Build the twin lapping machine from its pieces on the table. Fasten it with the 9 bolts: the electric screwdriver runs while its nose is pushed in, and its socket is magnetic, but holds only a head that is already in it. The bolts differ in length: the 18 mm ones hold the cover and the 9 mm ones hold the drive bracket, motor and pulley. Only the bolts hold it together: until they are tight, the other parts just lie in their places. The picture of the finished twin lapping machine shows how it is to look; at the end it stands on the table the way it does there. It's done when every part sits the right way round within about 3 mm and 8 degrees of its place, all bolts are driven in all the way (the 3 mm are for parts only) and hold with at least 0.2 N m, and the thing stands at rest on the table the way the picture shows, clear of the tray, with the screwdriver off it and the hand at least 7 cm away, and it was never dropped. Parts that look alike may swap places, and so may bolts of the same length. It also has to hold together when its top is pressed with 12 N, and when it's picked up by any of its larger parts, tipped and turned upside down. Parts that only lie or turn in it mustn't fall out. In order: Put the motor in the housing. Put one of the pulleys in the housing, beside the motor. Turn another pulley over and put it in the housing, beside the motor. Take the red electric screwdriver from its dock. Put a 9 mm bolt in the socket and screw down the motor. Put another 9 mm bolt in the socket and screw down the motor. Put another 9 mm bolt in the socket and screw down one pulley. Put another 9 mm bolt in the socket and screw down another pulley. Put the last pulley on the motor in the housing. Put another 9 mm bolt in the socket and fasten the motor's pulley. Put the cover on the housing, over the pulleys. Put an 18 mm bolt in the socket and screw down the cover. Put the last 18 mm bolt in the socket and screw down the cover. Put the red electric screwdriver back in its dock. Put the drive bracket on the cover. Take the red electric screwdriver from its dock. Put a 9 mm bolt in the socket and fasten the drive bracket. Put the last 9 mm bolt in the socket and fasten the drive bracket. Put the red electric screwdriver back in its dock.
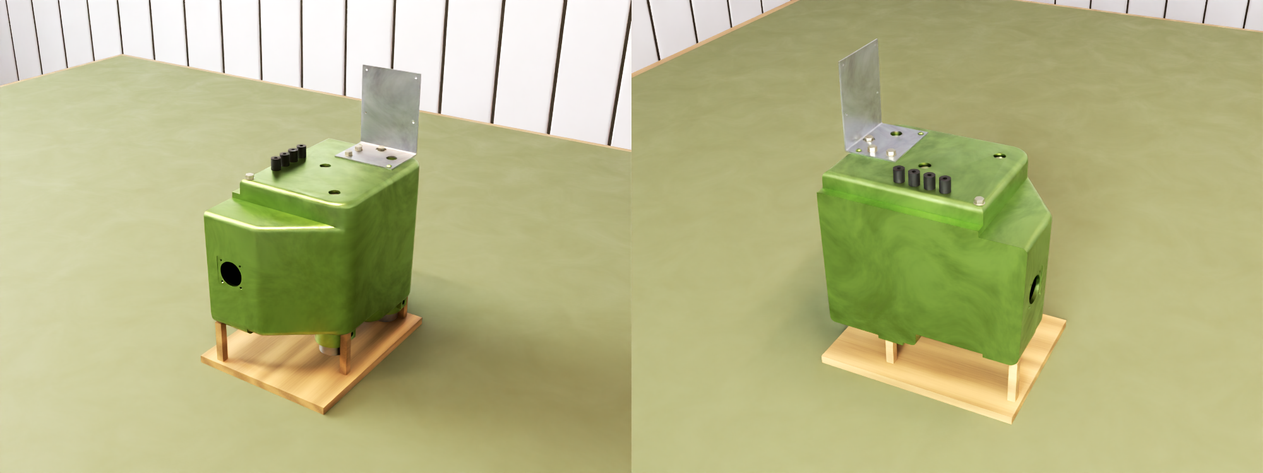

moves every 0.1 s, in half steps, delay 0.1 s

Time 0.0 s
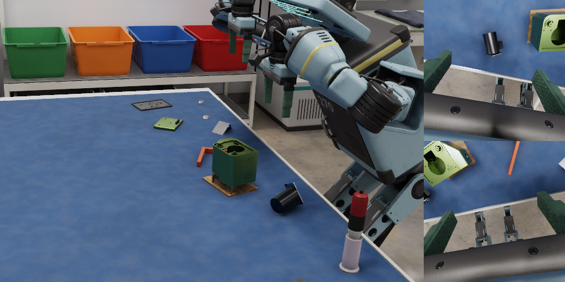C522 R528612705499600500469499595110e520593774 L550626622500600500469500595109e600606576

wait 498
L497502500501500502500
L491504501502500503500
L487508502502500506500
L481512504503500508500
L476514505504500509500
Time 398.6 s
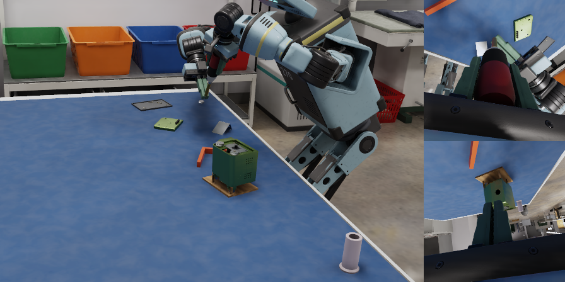C522 R503657738523565427595500531002e496630855 L509627722484587547429456556037e585610673

hold
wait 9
R502500499500500500514
R502500499500500500512
hold
hold
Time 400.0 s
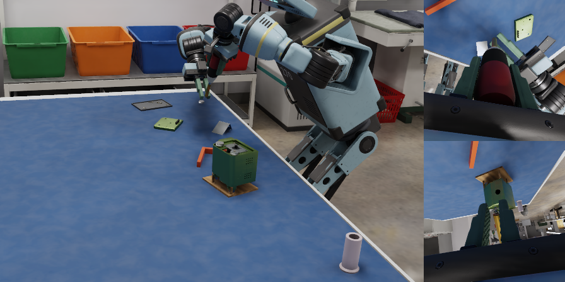C522 R503657738523565427595500531014e496630855 L509628722484587547429456556037e585610673

R500500503 L500494497
R497496507 L501490494
R494490516 L502486486498500501500
R490484527503500500500 L505484469493500497500
R488482541506500501500e495478534 L510482449488500497500e506482501
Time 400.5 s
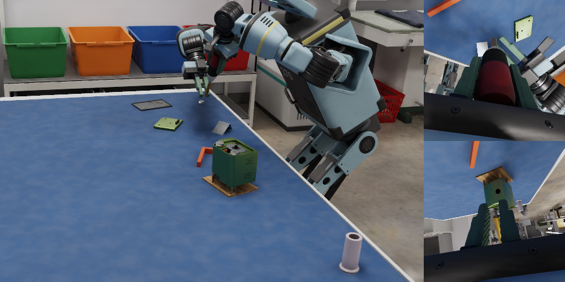C522 R502656741523565428595500531014e495630856 L509626720484587546429457556037e585609673

R485482558510500503500 L509486424482500496500
R479486577515500507500 L511490403477500492500
R473492593520500508500 L512496393473500490500
R472496604525500507500 L510500391471500491500e501480504
R472498609525498507500 L510502391470500489500
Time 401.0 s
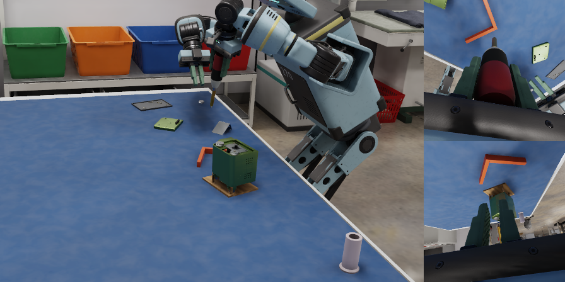C522 R496652761519575437595501530014e494623870 L512624695490596527427474563037e586605674

R472498609525498507500 L510502394470500489500e500476507
R473498606526500508500 L510508401474500492500
R473496606526500508500 L511512416478500494500
R471494607527500507500 L510520439483500493500e503498500
R468490609527500507500 L506520461488500497500
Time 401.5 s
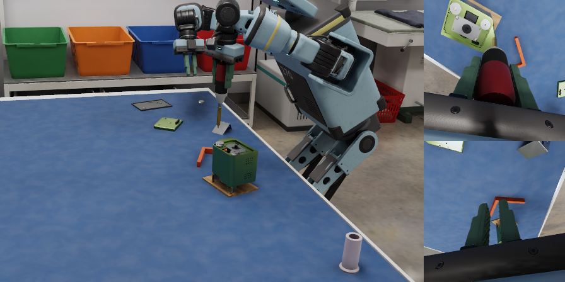C522 R489651791513589456595501530014e497616888 L515626669498600504426496567037e586601675

R466488611526500508500e520474552 L502518482
R467490608526500508500 L501514494
R468492607527498507500
R470492608527498507500
R471496610526500508500e523486545 L500498503499500498500
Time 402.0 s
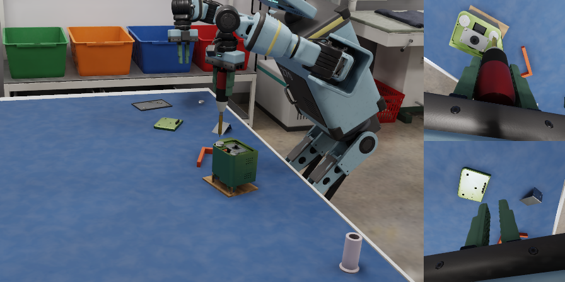C522 R480648820506598479595500531014e502611902 L515630665499600500426499567037e587603674

R470496605526500508500
R472496594522500506500 L500498500
R476500576518500504500
R482496550514500505500
R489496530
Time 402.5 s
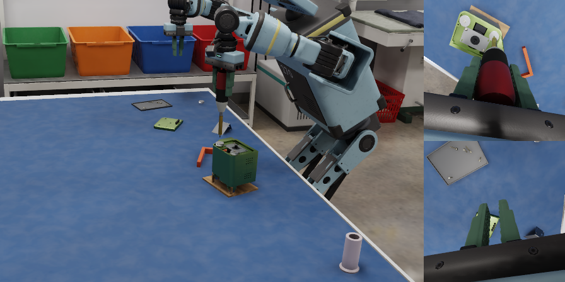C522 R473647845500600498595500531014e508609913 L515630665500600500426500567037e587601674

R496498515504500502500
hold
hold
hold
hold
hold
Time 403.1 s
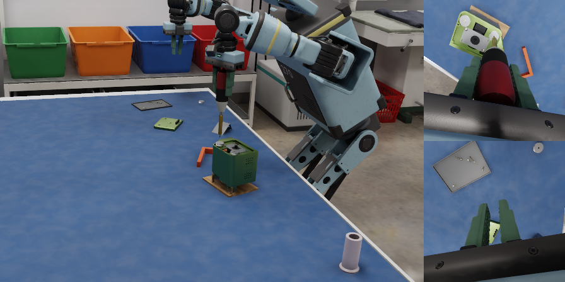C522 R472646848499600501595501531014e509609914 L515630665500600500426500567037e587601674

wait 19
L501502502
L501506502
L502506499
L500506500
L500506500
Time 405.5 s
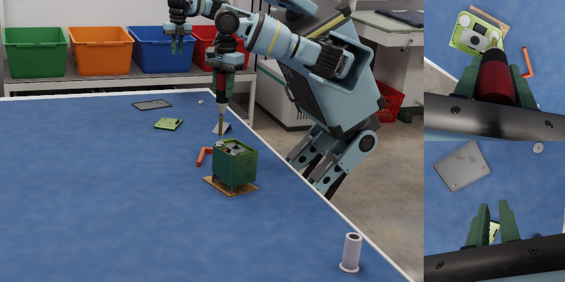C522 R472646848499600501595501531014e509609914 L515632665500600500426500567037e588602674

L500504500
L501504502
L501502502
L501500502
hold
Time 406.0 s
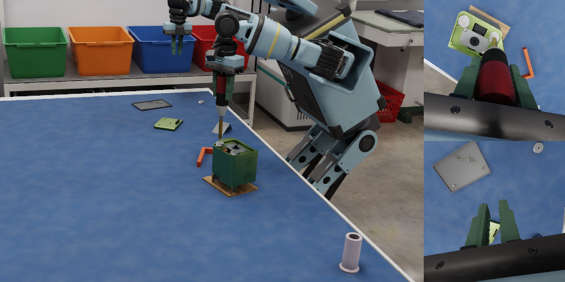C522 R472646848499600501595501531014e509609914 L515633665500600500426500567037e588603674

L500498500
hold
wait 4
L501502502
L501508502
L500510500
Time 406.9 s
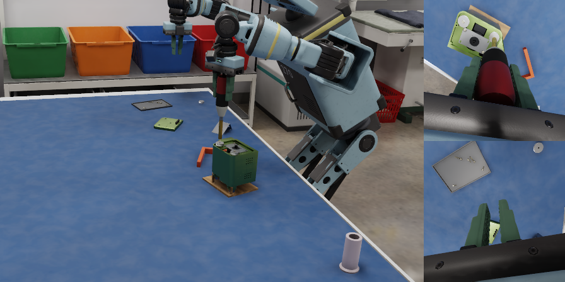C522 R472646848499600501595501531014e509609914 L515634665500600500426500567037e588603673

L500510500
L500514500
hold
hold
hold
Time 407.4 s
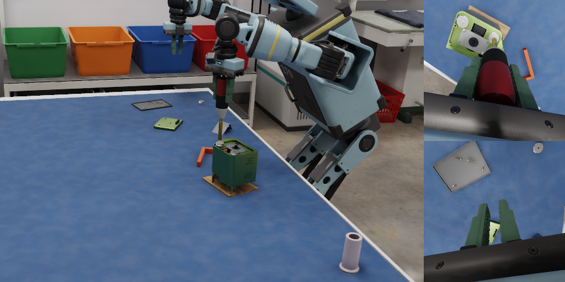C522 R472646848499600501595501531014e509609914 L515636666499600500426500567037e589604673

L500510497
L499512496
hold
R499500498
hold
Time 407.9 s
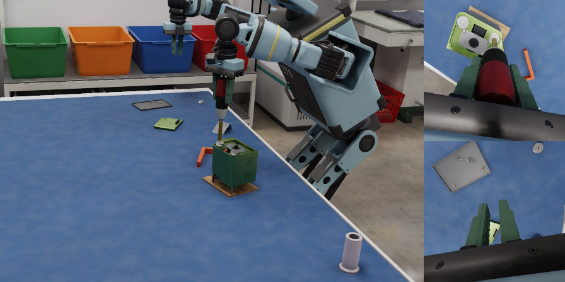C522 R472646848499600501595501531014e509609914 L515636665499600499426500567037e589604673

hold
Le492536496
L500512497
hold
L502512496
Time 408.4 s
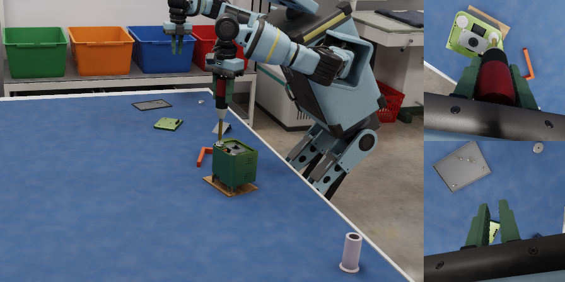C522 R472646848499600501595501531014e509608914 L515636666499600500426499567037e587608673

L502512496
L504512495
L503512493
hold
hold
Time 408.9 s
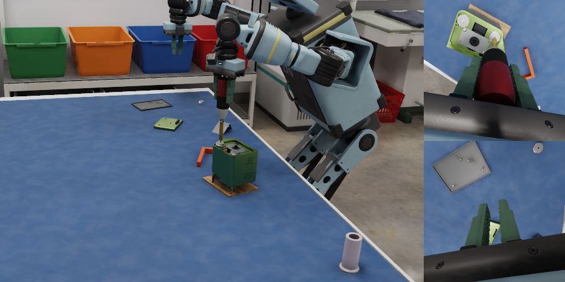C522 R472646848499600501595501531014e509608914 L516636665500600501426499567037e588608672

hold
hold
hold
hold
hold
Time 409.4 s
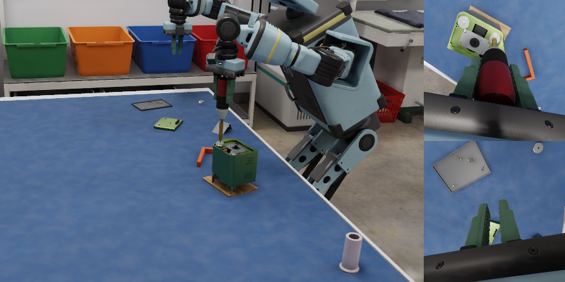C522 R472646848499600501595501531014e509608914 L516636665499600500426499567037e588608672

hold
L496512498
hold
L497514500
hold
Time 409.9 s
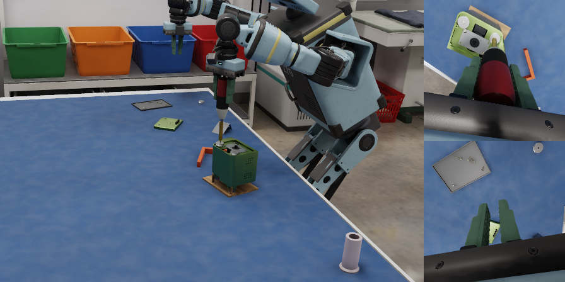C522 R472646848499600501595501531014e509608914 L516636665499600500426499567037e588608672

L497512500
hold
L499512498
hold
hold
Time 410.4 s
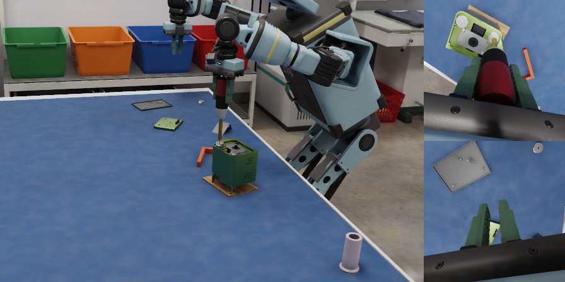C522 R472646848499600501595501531014e509608914 L515636666499600501426499567037e587608672

Le493532497
hold
L497502500
L498492501
L501488502e503486500
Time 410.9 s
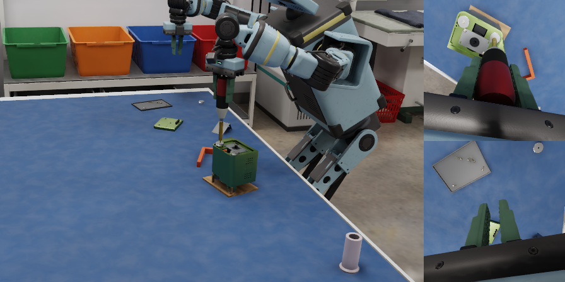C522 R472646848499600501595501531014e509608914 L516635665500600500426500567037e586611673

Re500500500 L501484502
L501478502e502480503
L501480502
L500476500e502478503
L500486500
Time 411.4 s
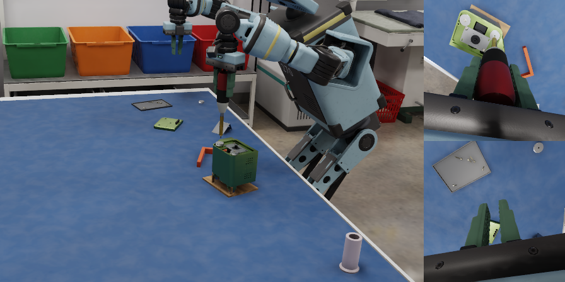C522 R472646848499600501595501531014e509608914 L516631666500600500426500567037e586607673

L500490500
hold
hold
hold
hold
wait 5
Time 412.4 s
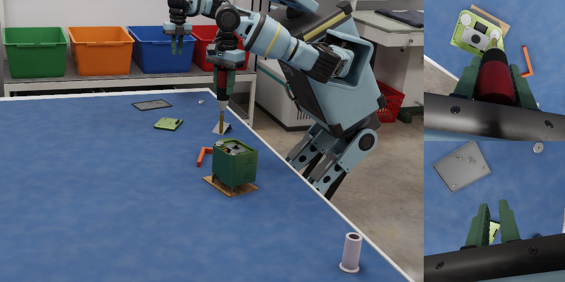C522 R472646848499600501595501531014e509608914 L516629665500600500426500567037e586606674

hold
hold
hold
hold
hold
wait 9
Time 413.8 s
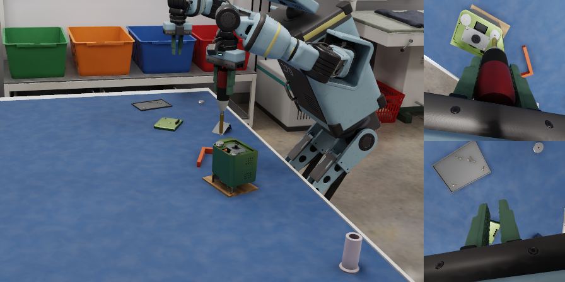C522 R472646848499600501595501531014e509608914 L516629665500600500426500567037e586606674

L498500501
L498506501e506494498
Re499502498 L500510500
L500510500e509494499
L500512500
L498496501e508486501
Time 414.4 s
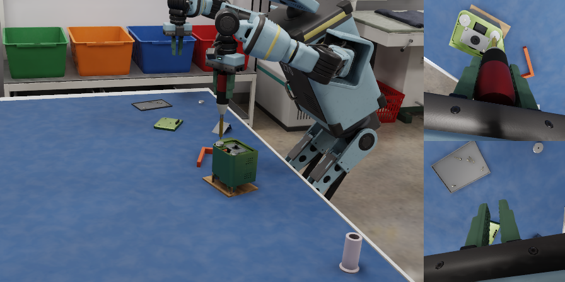C522 R472647848500600501595500531014e509608914 L516633665500600500426500567037e587606673

L502510499
L499502498e506494501
L500500500
hold
L500500500
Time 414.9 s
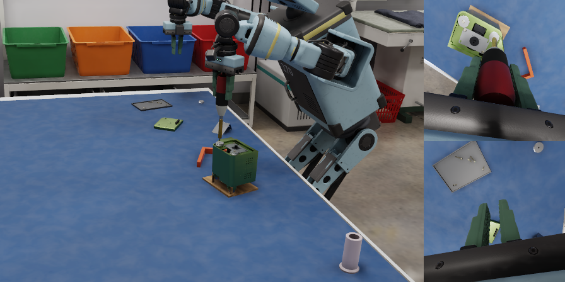C522 R472646848499600501595501531014e509608914 L515634665500600500426500567037e588603673

hold
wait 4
L500500500
L500504500
L501508502
L501510502
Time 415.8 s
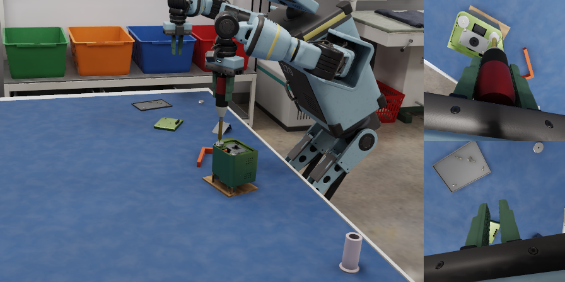C522 R472646848499600501595501531014e509608914 L515634665500600500426500567037e588604673

L500512500
L500510500
L500510500
L500510500
hold
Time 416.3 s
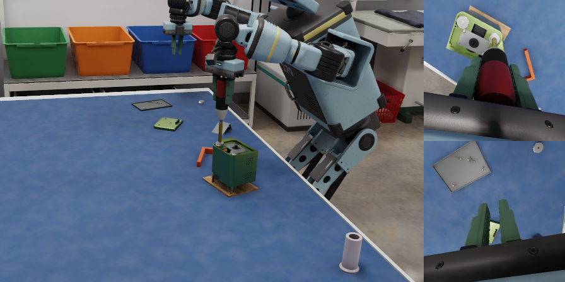C522 R472646848499600501595501531014e509608914 L515637665500600499426500567037e588605673

L500510500
hold
hold
hold
hold
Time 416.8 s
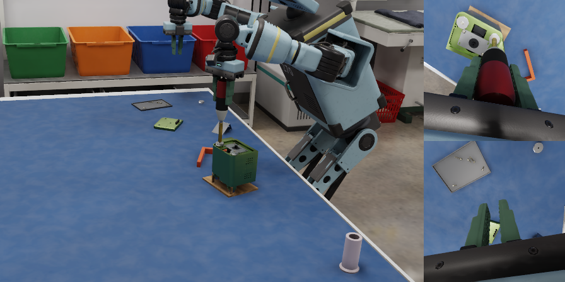C522 R472646848499600501595501531014e509608914 L516637665499600499426500567037e589605672

hold
hold
L498510501
hold
hold
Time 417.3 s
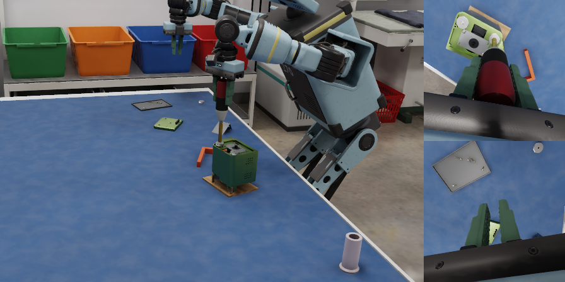C522 R472646848499600501595501531014e509608914 L516637665499600499426500567037e589605672

L500510500
hold
L500510500
hold
hold
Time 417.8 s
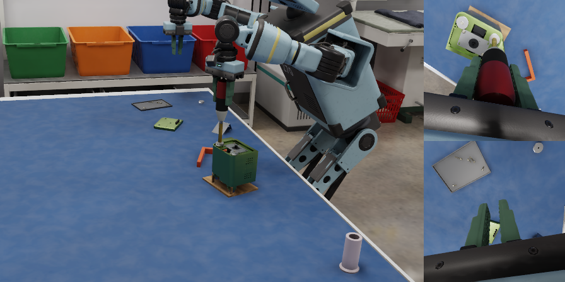C522 R472646848499600501595501531014e509608914 L516638665499600499426500567037e589605672

hold
hold
hold
Le496524498
L498510501
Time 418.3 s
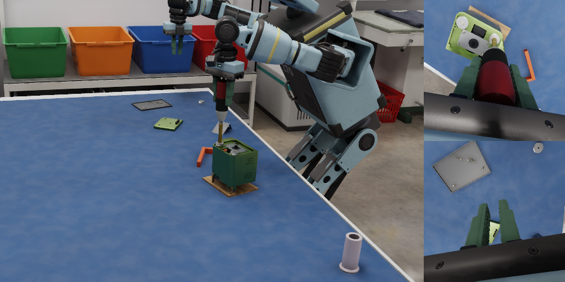C522 R472646848499600501595501531014e509608914 L516638665499600499426500567037e589605672

hold
hold
L500510500
hold
hold
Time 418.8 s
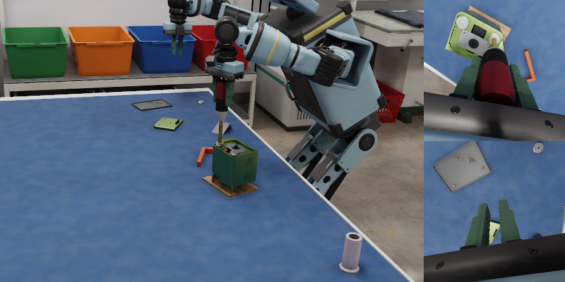C522 R472646848499600501595501531014e509608914 L515638665499600499426500567037e588608672

L498510501
L498512501
hold
hold
hold
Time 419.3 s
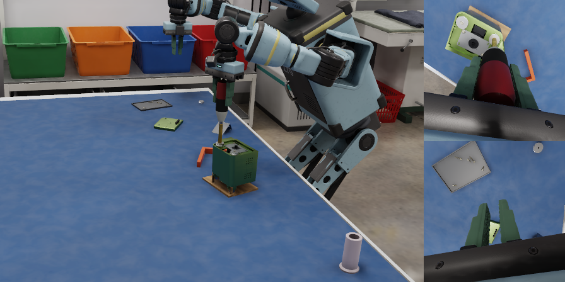C522 R472646848499600501595501531014e509608914 L516638665499600499425500567036e588608672

hold
hold
hold
hold
hold
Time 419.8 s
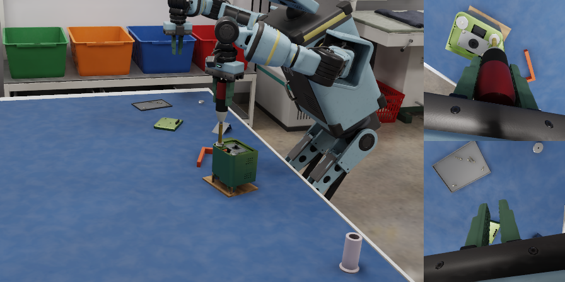C522 R472646848499600501595501531014e509608914 L516638665499600499426500567036e588608672

Le496524498
hold
hold
L499510498
hold
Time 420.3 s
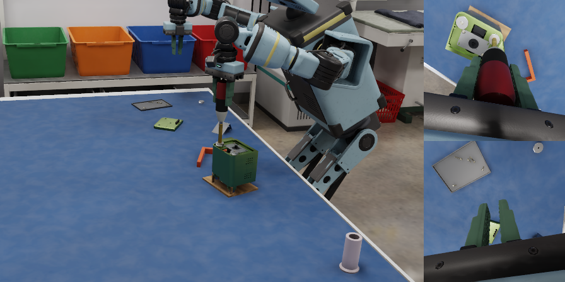C522 R472646848499600501595501531014e509608914 L515638665499600499426500567036e587611672

L500512500
hold
hold
hold
hold
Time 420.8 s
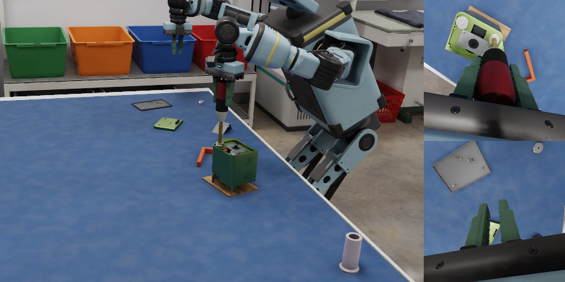C522 R472646848499600501595501531014e509608914 L516638665499600499426500567036e587611672

hold
hold
hold
hold
hold
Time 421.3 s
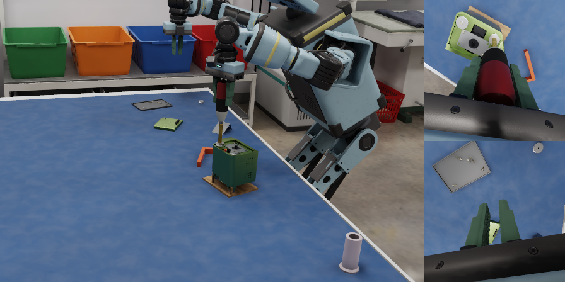C522 R472646848499600501595501531014e509608914 L516638665499600499426500567036e587611672

hold
hold
hold
hold
hold
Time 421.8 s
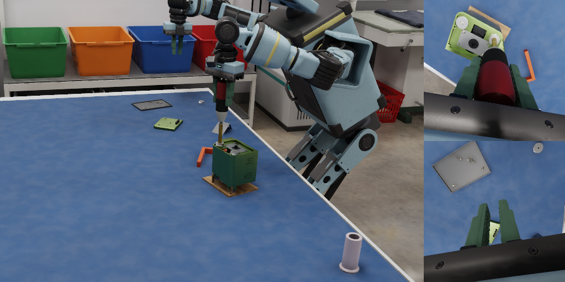C522 R472646848499600501595501531014e509608914 L516638665499600499426500567036e587611672

hold
hold
hold
hold
hold
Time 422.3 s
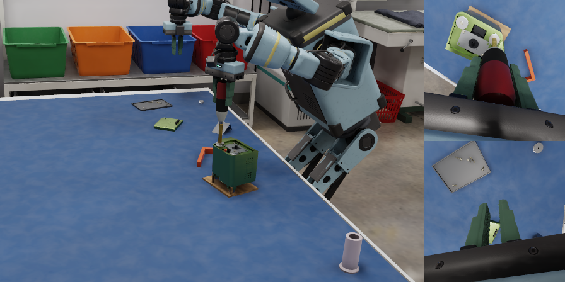C522 R472646848499600501595501531014e509608914 L516638665499600499426500567036e587611672

hold
hold
hold
hold
hold
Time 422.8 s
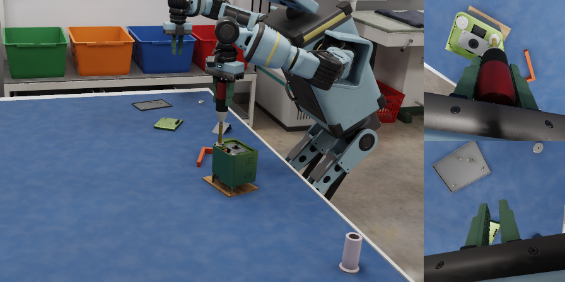C522 R472646848499600501595501531014e509608914 L516638665499600499426500567036e587611672

hold
hold
hold
hold
hold
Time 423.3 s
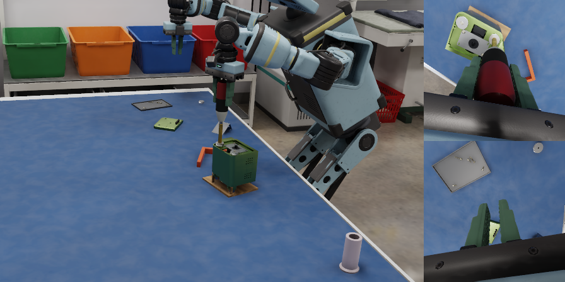C522 R472646848499600501595501531014e509608914 L516638665499600499426500567036e587611672

hold
hold
hold
hold
hold
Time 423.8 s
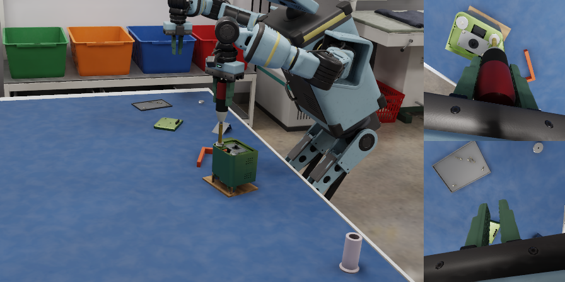C522 R472646848499600501595501531014e509608914 L516638665499600499426500567036e587611672

hold
hold
hold
hold
hold
